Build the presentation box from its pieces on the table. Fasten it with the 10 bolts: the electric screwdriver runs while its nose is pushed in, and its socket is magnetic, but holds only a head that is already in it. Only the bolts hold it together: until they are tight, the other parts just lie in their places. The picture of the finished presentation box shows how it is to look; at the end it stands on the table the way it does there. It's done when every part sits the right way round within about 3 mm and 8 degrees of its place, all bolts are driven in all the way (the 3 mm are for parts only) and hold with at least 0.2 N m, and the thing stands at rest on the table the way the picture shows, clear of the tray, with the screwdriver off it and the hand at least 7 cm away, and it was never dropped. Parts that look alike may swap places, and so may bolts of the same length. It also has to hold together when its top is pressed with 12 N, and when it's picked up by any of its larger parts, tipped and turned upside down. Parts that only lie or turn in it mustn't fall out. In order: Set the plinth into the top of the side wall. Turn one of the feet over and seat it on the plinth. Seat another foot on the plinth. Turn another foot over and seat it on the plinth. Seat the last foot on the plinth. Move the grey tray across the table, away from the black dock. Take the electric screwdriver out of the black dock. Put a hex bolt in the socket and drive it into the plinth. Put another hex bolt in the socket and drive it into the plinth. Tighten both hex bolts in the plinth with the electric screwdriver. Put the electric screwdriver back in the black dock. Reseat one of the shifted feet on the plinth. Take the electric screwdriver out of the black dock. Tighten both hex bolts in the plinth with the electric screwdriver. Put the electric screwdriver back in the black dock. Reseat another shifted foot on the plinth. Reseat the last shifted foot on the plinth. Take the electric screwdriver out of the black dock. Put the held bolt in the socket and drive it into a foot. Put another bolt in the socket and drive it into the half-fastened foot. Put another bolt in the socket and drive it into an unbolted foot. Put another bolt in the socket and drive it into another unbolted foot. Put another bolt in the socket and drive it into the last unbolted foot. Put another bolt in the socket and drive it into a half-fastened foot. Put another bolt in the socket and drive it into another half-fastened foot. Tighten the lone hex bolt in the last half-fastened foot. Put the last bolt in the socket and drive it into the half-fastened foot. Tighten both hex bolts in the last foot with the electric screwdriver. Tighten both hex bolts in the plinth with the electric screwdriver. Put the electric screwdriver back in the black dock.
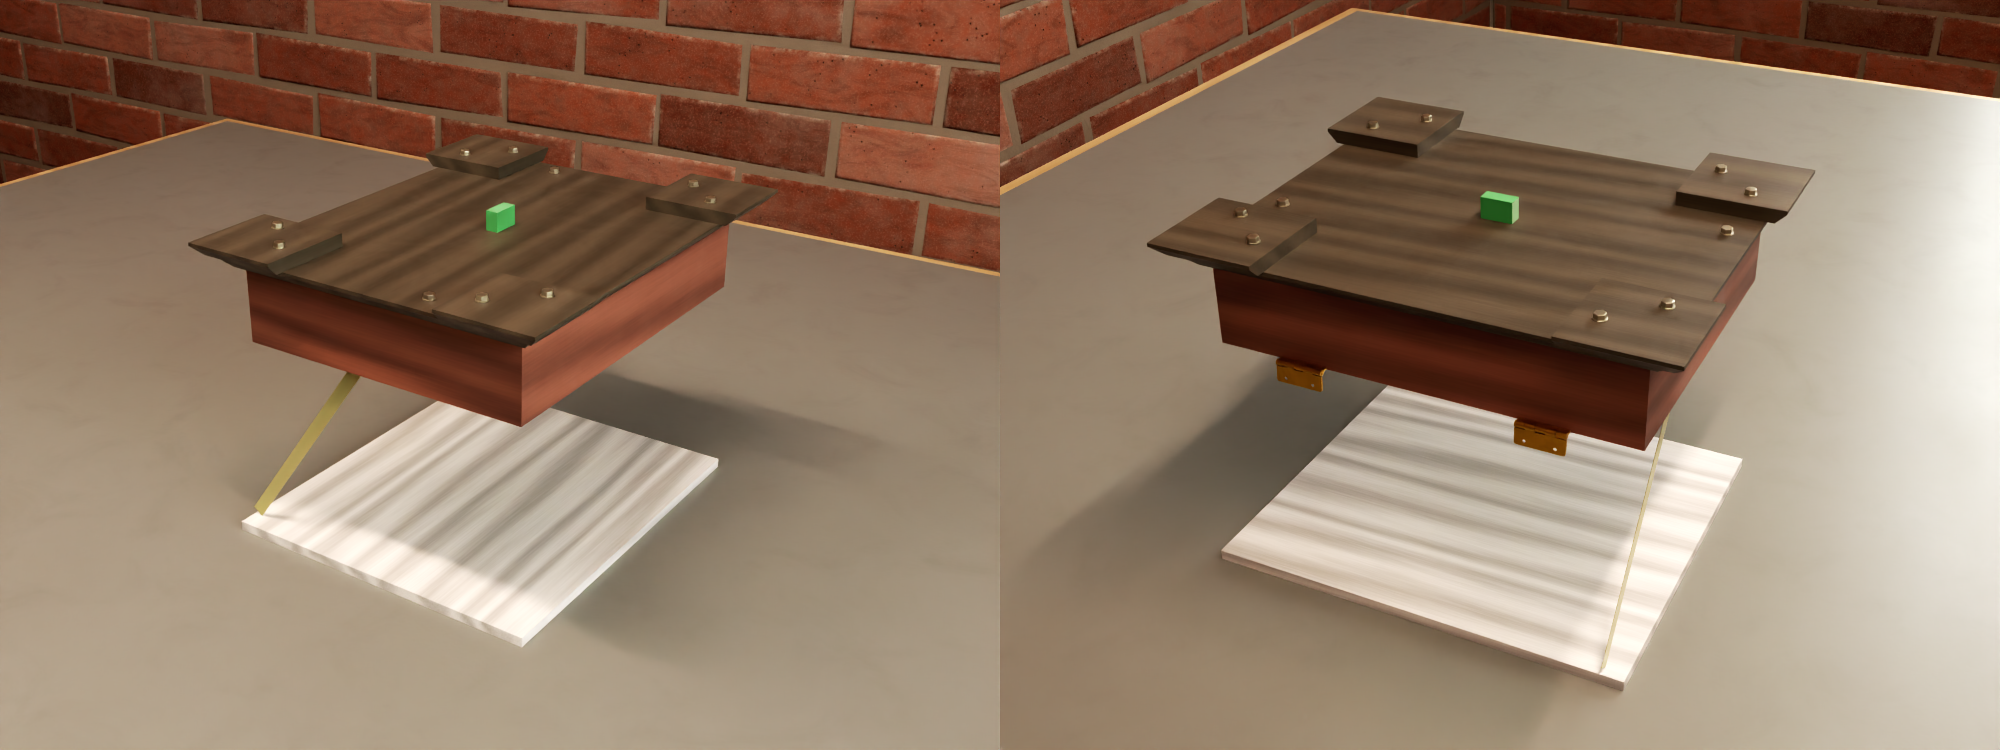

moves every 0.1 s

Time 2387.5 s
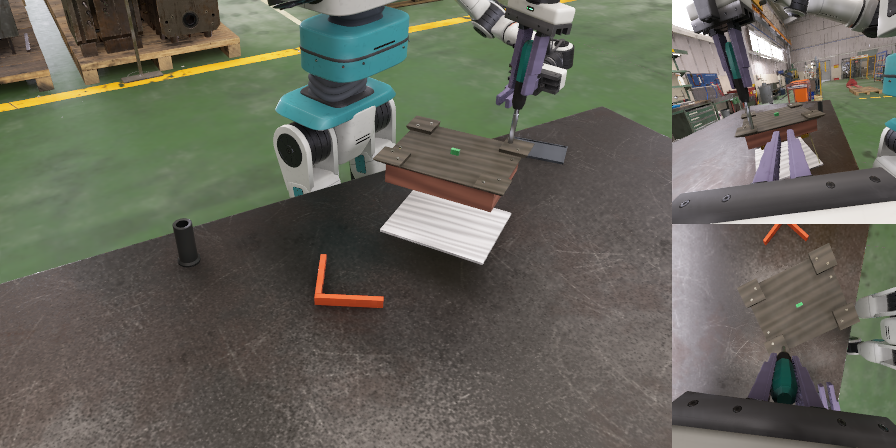C537 R593625528494600496454501589027e522559525 L596648565431514429428500569013e611637682

R500500501500500501500
hold
R499500500
R499500500
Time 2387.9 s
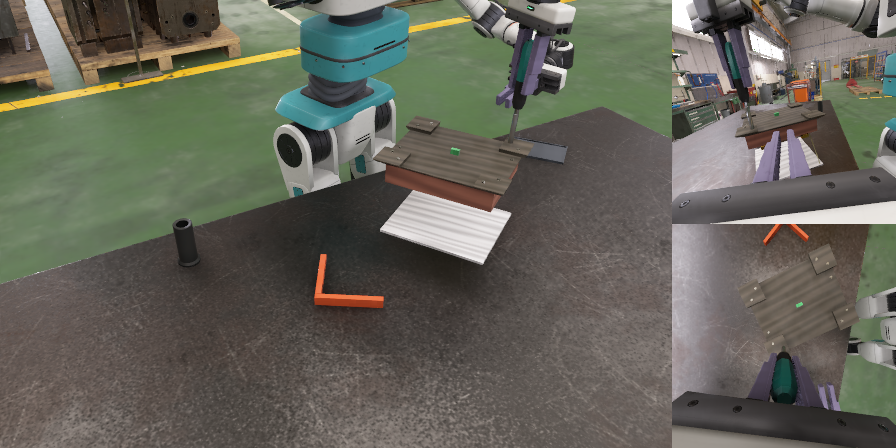C537 R593625528494600496454501589027e522559526 L596648565431514429428500569013e611637682

hold
R499499500
hold
hold
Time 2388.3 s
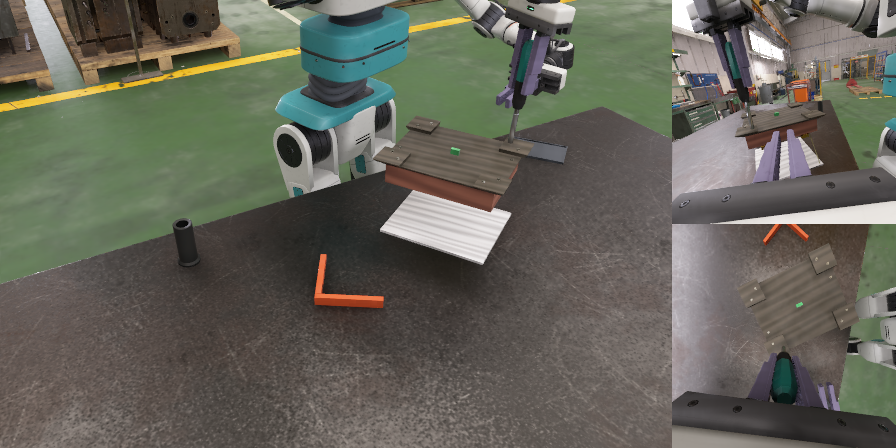C537 R593625528494600496454501589027e522559525 L596648565431514429428500569013e611637681

hold
hold
hold
hold
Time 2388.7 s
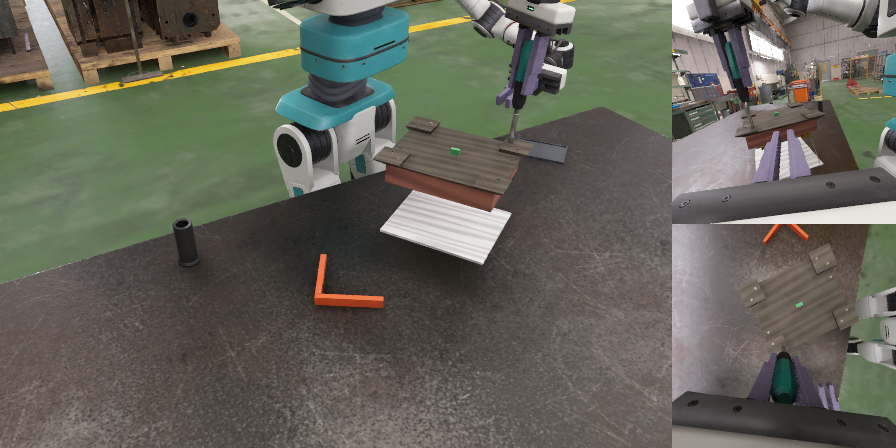C537 R593625528494600496454500589027e522559525 L596648565431514429428500569013e611637681

hold
hold
hold
hold
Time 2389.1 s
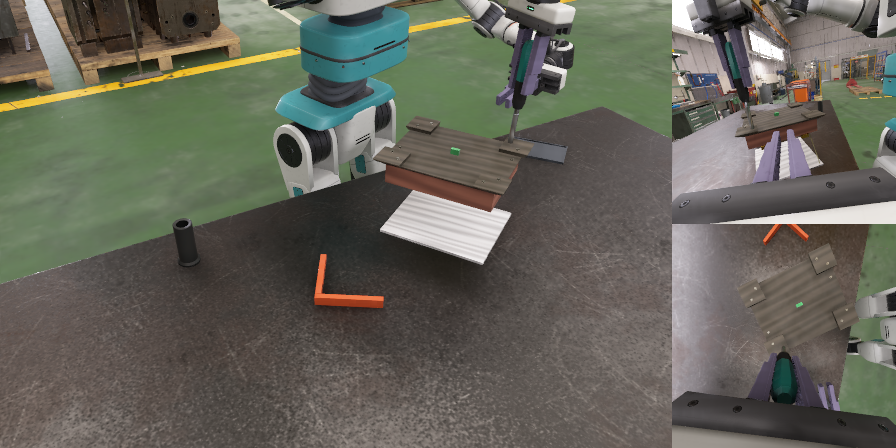C537 R593625528494600496454500589027e522559525 L596648565431514429428500569013e611637681

hold
hold
hold
hold
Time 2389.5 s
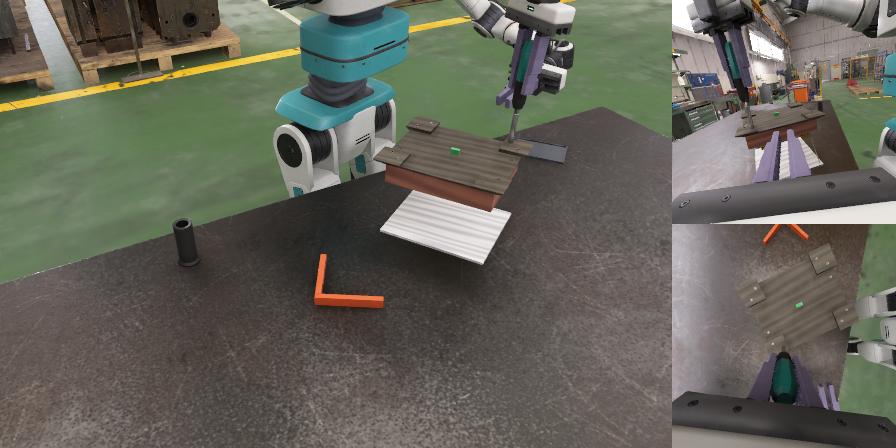C537 R593625528494600496454500589027e522559525 L596648565431514429428500569013e611637681

hold
hold
hold
hold
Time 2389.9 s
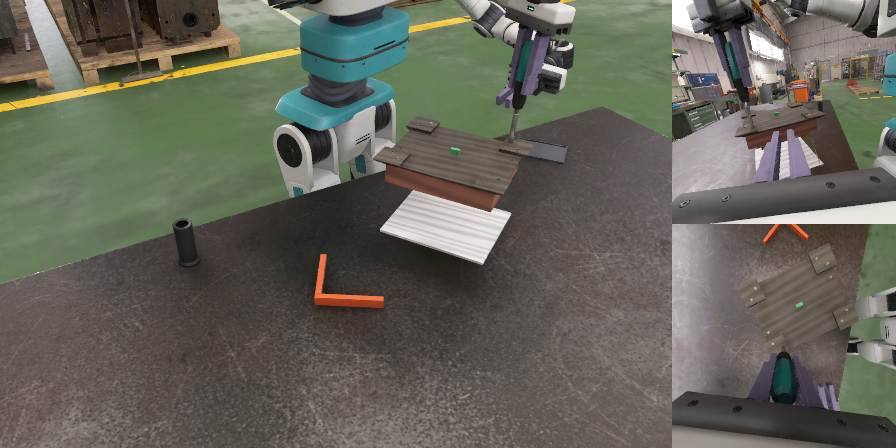C537 R593625528494600496454500589027e522559525 L596648565431514429428500569013e611637681

R499500500
R500501500
R500502500
R500503500
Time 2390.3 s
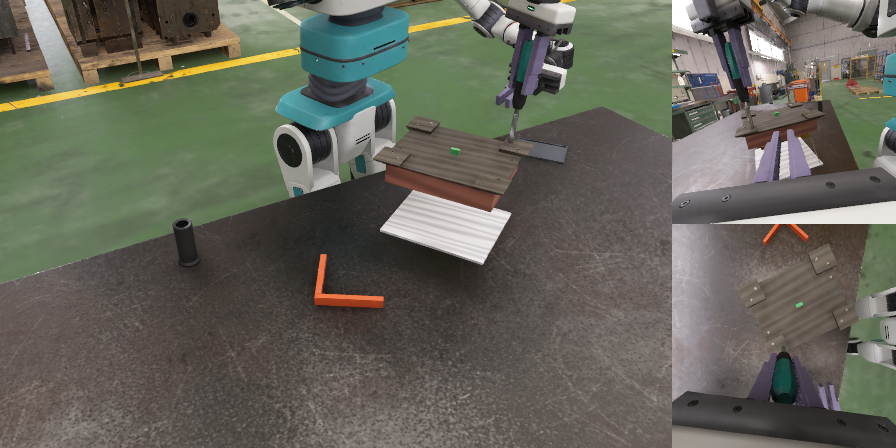C537 R593625528494600496454500589027e522559526 L596648565431514429428500569013e611637681

hold
hold
hold
hold
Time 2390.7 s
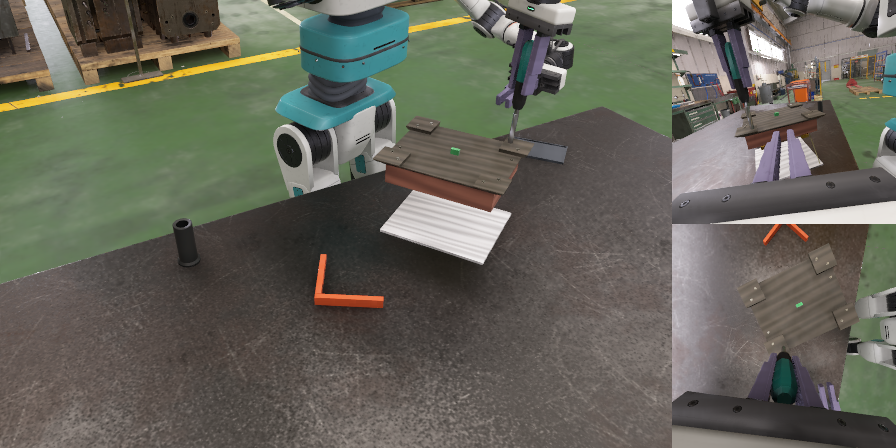C537 R593625528494600496454500589027e522559526 L596648565431514429428500569013e611637681

hold
hold
hold
hold
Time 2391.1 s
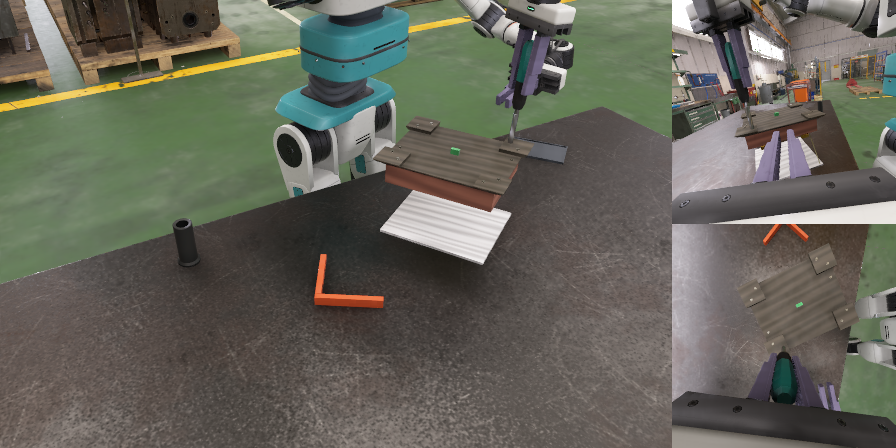C537 R593625528494600496454500589027e522559526 L596648565431514429428500569013e611637681

hold
R499503500500486501500
R499503500500464501500
R499503500501450501500
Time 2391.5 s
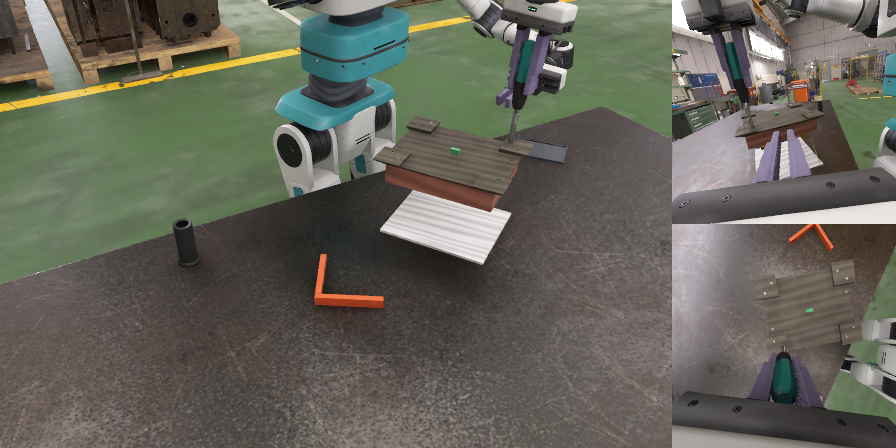C537 R593625528495600494426500567027e522559525 L596648565431514429428500569013e611637681

R500503500501446501500
R500503500501446501500
R500502500501446501500
R499502500500446500500
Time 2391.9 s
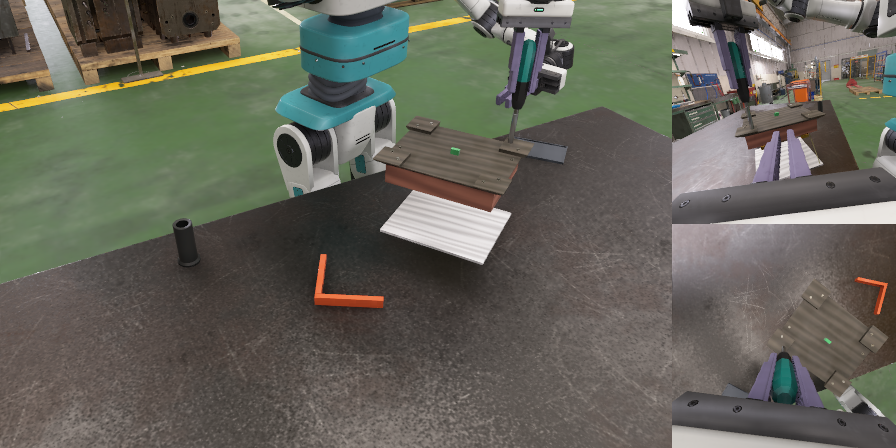C537 R593625528500600493400500492027e520561522 L596648565431514429428500569013e611637681

R499502500500446500500e490503491
R499502500501446501500
R500503500501446501500
R499503500500446501500
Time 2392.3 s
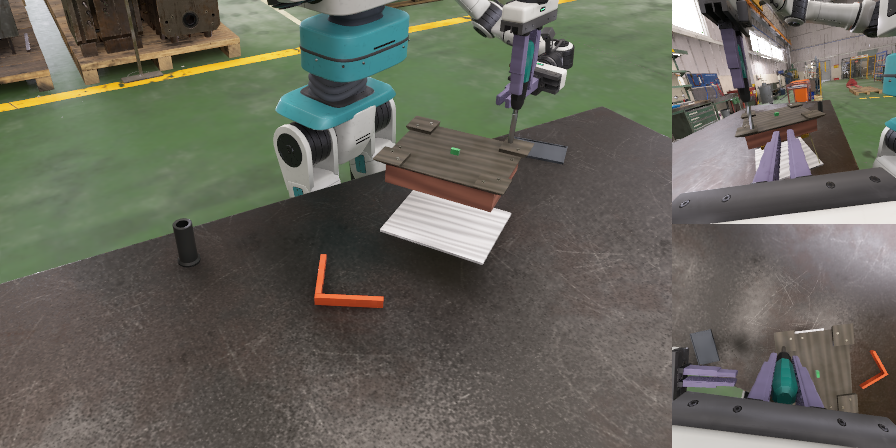C537 R593625528505600495438500422027e516563519 L596648565431514429428500569013e611637681

R499502500500446501500
R500502500501446501500
R500503500501446501500
R500502500500446500500
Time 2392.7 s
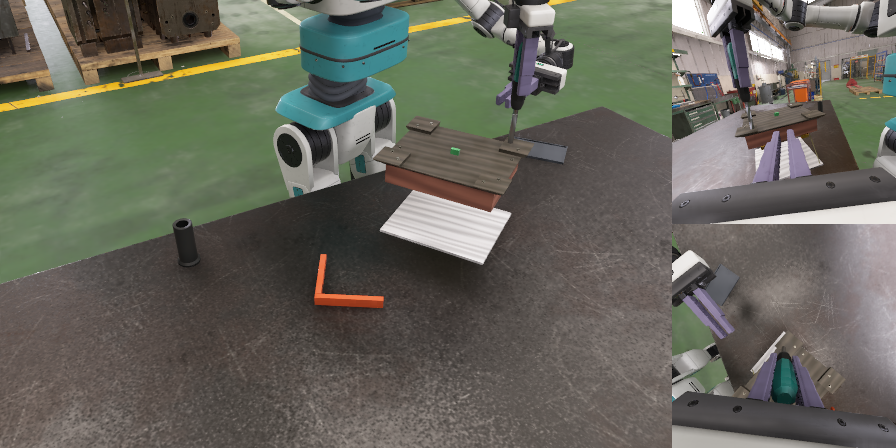C537 R593625528507600501515500401027e515566517 L596648565431514429428500569013e611637681

R499502500500446500500
R500502499501446500500
R500502499501446501500
R500502500500446500500
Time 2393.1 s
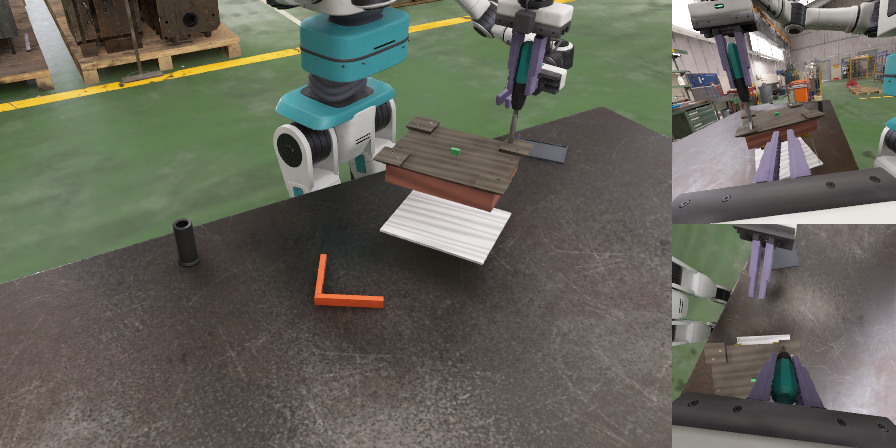C537 R593625528504600506582500443027e517569517 L596648565431514429428500569013e611637681

R499502500500446500500
R500503500500446500500
R500503499500446500500
R500502499500446500500
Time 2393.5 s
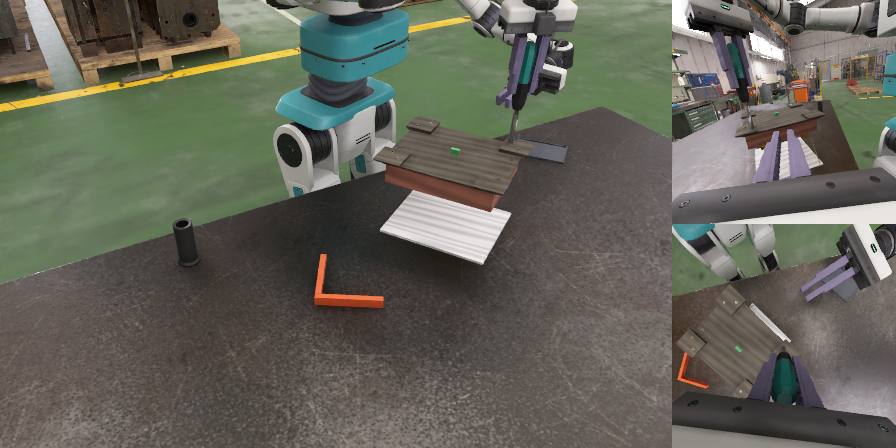C537 R593625528499600507598500522027e520571519 L596648565431514429428500569013e611637681

R500502499500447500500
R500502500500447500500
R500502500499446500500
R500502500500460500500
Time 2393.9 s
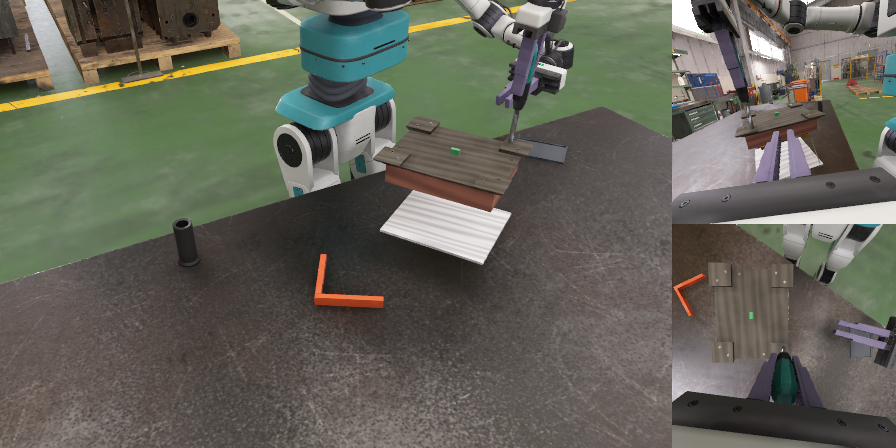C537 R593625528494600504554500584027e523571522 L596648565431514429428500569013e611637681

R500502500500482500500
hold
hold
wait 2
R500500500
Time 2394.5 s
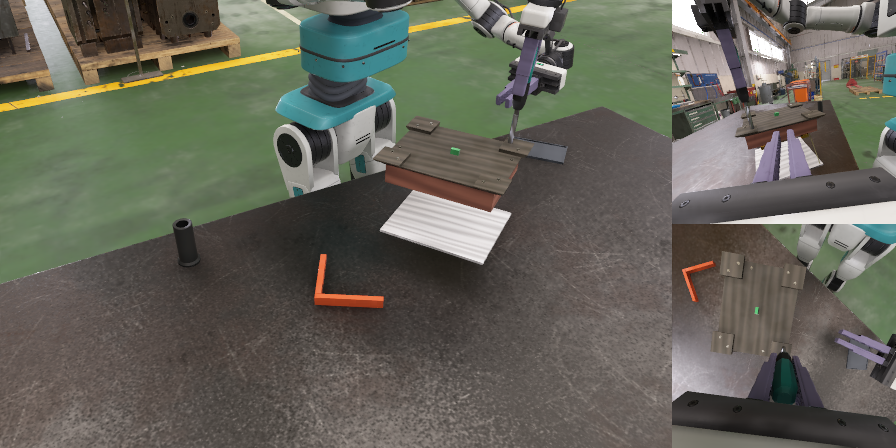C537 R593625528494600503546500589027e523571522 L596648565431514429428500569013e611637681

R500498500
hold
hold
hold
